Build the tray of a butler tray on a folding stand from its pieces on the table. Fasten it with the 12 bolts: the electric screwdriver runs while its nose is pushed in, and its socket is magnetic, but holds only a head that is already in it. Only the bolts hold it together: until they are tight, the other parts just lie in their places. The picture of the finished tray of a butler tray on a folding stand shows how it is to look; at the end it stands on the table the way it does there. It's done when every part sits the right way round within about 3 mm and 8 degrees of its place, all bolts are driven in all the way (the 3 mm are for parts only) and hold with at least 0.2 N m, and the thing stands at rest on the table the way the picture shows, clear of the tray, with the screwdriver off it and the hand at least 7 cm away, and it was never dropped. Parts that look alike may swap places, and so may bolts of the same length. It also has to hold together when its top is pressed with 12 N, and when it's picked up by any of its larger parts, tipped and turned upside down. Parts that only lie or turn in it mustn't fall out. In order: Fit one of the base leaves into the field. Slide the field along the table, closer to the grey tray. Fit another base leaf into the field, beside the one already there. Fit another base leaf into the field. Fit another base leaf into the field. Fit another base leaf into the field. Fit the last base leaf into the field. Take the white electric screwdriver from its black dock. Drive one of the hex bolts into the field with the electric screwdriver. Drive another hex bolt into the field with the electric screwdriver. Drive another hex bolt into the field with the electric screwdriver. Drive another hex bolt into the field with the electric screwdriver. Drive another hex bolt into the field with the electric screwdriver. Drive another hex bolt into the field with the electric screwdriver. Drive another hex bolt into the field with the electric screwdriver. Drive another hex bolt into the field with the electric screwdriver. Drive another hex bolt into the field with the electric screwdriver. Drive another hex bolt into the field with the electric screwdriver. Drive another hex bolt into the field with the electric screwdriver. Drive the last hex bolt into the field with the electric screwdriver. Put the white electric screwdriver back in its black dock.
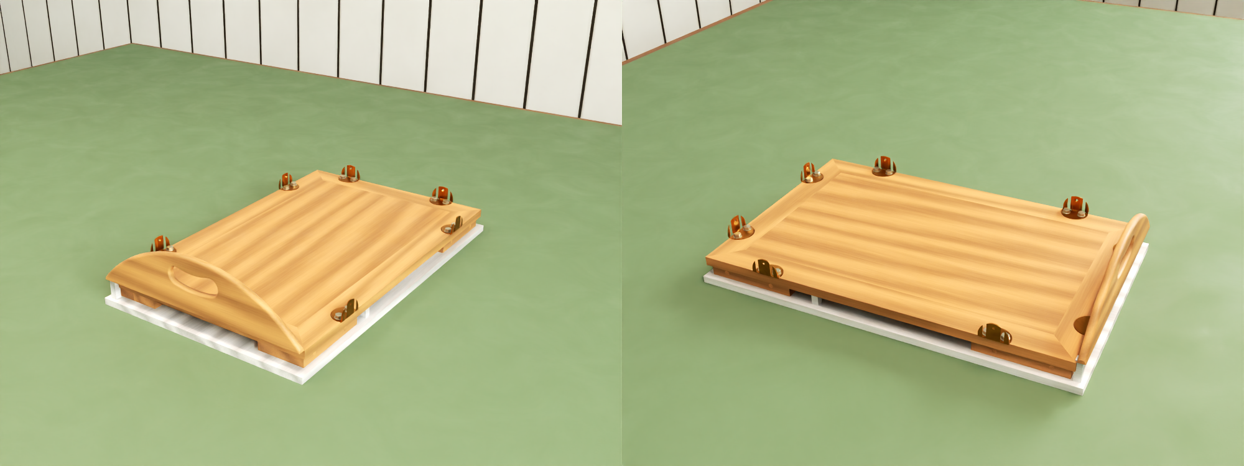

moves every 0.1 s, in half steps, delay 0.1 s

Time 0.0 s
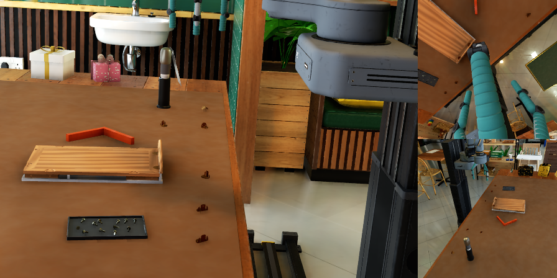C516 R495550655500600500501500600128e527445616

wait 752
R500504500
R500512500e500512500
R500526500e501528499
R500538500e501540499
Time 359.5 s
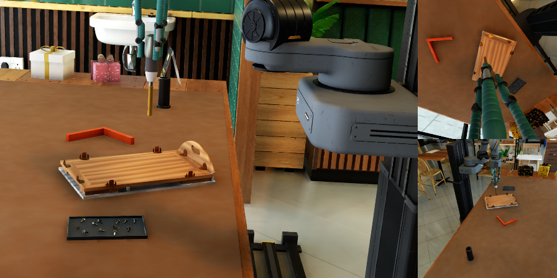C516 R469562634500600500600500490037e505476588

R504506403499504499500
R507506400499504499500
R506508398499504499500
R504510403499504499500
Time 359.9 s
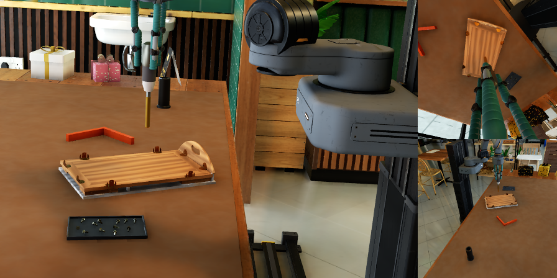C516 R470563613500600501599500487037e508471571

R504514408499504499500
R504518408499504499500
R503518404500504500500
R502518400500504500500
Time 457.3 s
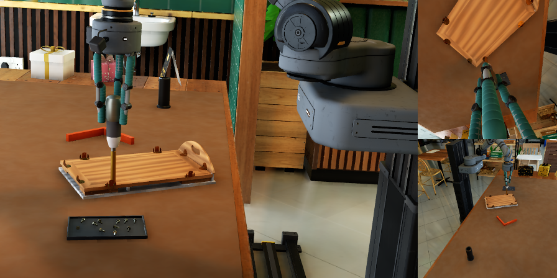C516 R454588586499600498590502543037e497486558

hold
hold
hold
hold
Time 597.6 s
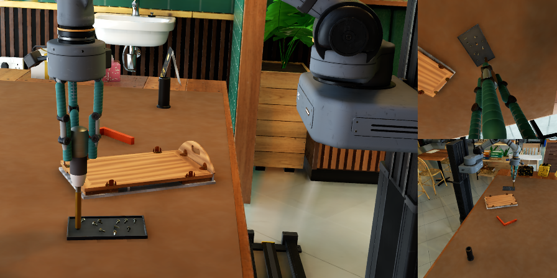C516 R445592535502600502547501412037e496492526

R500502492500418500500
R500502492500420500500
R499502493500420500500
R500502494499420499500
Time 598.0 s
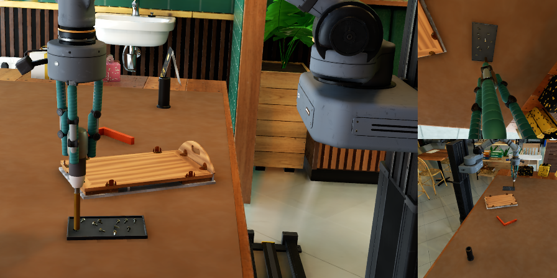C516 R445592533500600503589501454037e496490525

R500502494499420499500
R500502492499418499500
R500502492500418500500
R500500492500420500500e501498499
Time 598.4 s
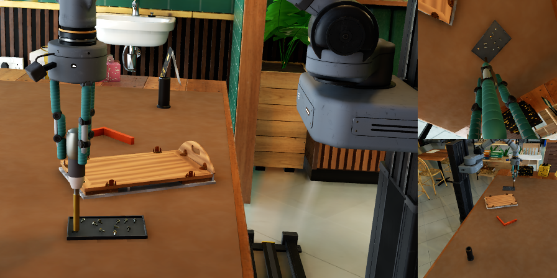C516 R445592532499600503599501514037e496488525

R500500492499420499500
R500500492499420499500
R497498491499422499500
R497498491500434500500
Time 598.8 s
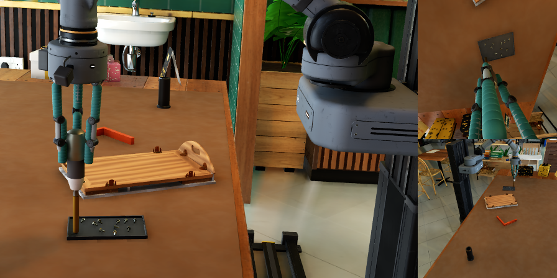C516 R445592530498600502573500568037e496487525

R496498493500450500500
R496498493500470500500
R495498494499486501500
R496498496
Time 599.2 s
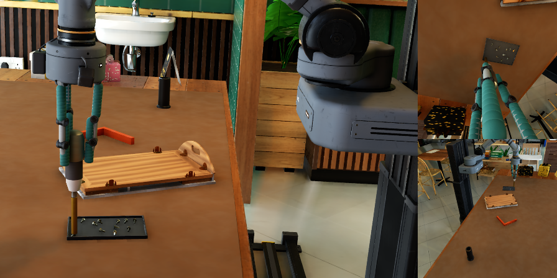C516 R444592529498600501542500591037e495486525

R497500497
R499498499
R500496497
R500492500
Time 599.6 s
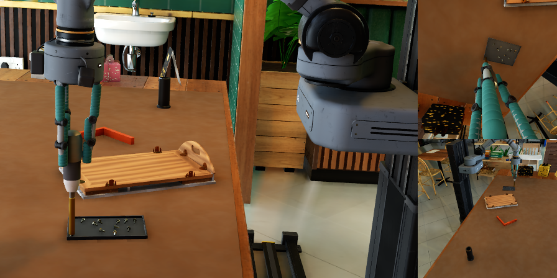C516 R443592528498600500540501592037e495487524

R501488501499502501500
R507486510494508503500
R512488519489514505500
R520492528481522509500
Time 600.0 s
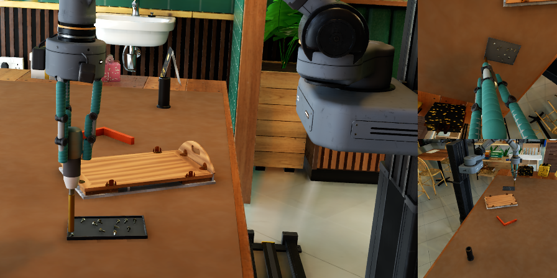C516 R444590528496600499543503590037e497485525

R524498532477528513500
R526504536473530512500
R526508536473532509500e530502549
R524512538471532508500
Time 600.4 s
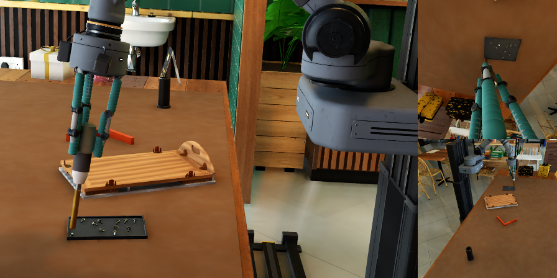C516 R449590535486598483558522579037e503481534

R526512536470530506500
R526512539470530506500
R526516539469530505500
R524518535466528505500
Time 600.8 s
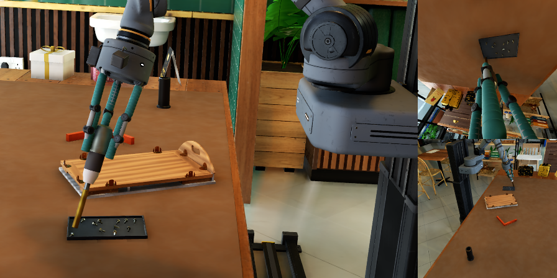C516 R454593543474591467572541556037e508484546

R522520535466528505500
R522522535466526502500e510544572
R523524533465526500500
R523528530463524499500
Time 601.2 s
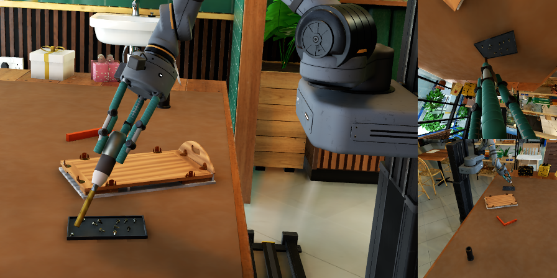C516 R459597550463579451580554528037e511491562

R522530529463524499500
R520530528463522496500
R519532523463520496500
R518534522463518496500
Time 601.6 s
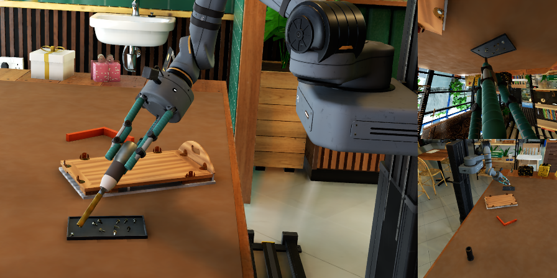C516 R463604557454564438583556497037e512504580

R516532520466516496500
R514522515475512496500
R510514507483508497500
hold
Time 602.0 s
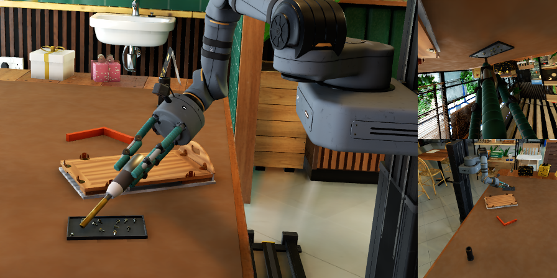C516 R467611561448549430582550474037e514519593

hold
R500498500500500500500
hold
R501500501499500501500
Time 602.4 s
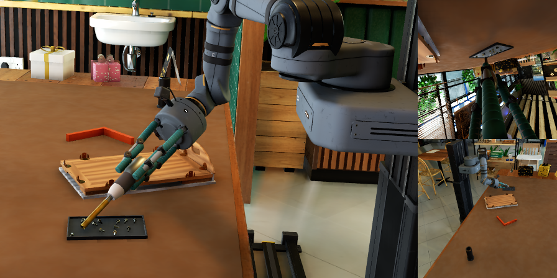C516 R467611561448547429583549471037e514521595

hold
hold
R500498500
hold
hold
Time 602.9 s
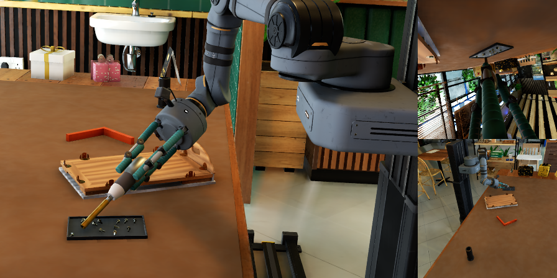C516 R467612561447547429582549471037e514522595

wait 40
R497498500499498501500
R489500500499492501500
R479502501500486500500
R472504499500484500500
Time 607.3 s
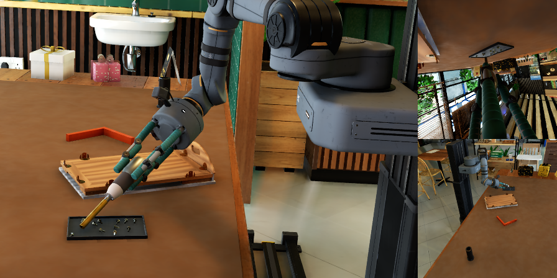C516 R466612561450546427583549475037e512522595

R473506498501486501500e468520492
R485508495500492503500
R495506494
hold
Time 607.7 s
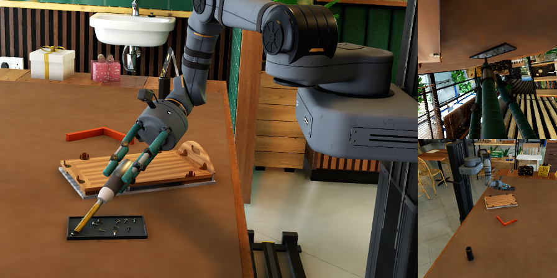C516 R461613560457546423585549482037e506526594

R500502500
R499500501501500499500
R500500500
hold
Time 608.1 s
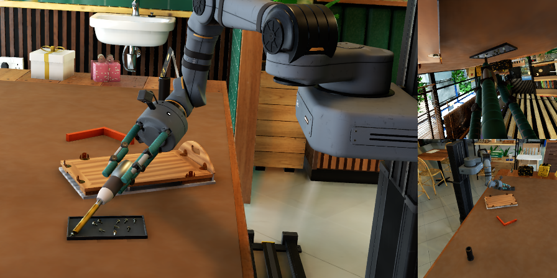C516 R461613560457546422585550482037e506527595

hold
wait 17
R499500499
R497500494
R497498491
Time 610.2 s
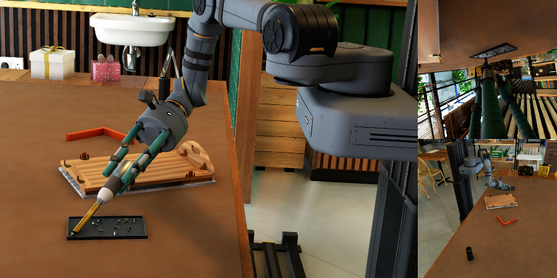C516 R461614560456546422585550482037e506527595

R496498493
R496498496
R495498494
R497500494500500497500
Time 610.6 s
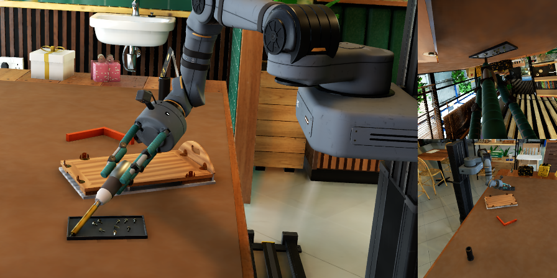C516 R460613559457546423585550482037e505526593

R499500496496504490500
R501500499492508486500
R501500499491510481500
R501500499493508484500
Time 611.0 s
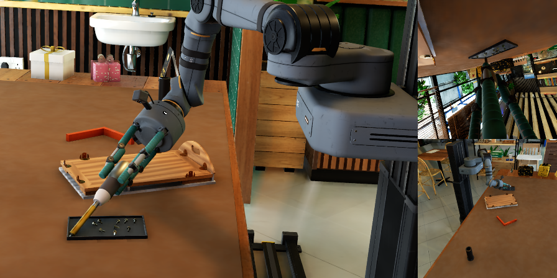C516 R460613558457546423587544478037e504526593

R500500500501500499500
R500500500507492513500
R500500500511488520500
R501500499512488522500
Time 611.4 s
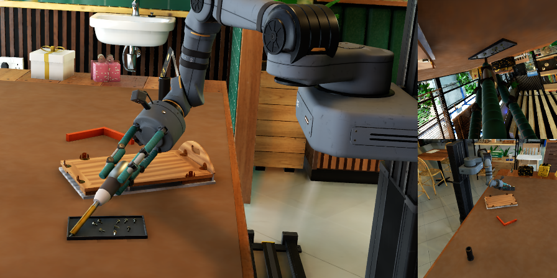C516 R460613558457546423588542476037e504526593

R501500499512488522500
R500500500509490516500
R500498500501498501500
R500498500496504490500
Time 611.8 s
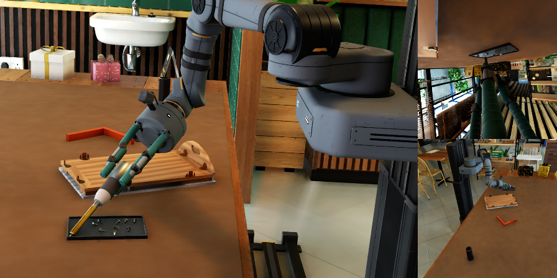C516 R460613558456546423581557487037e505526593

R503494503496504490500
R505492509
R507492516
R508494520
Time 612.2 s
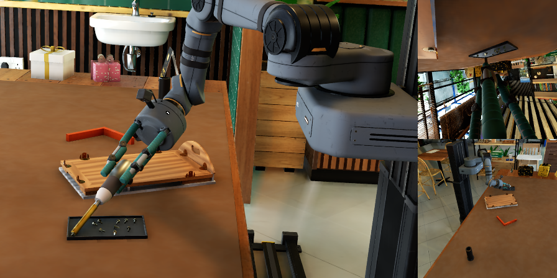C516 R460613559457547423584552485037e505525593

R509496524
R511498526
R507498516
hold
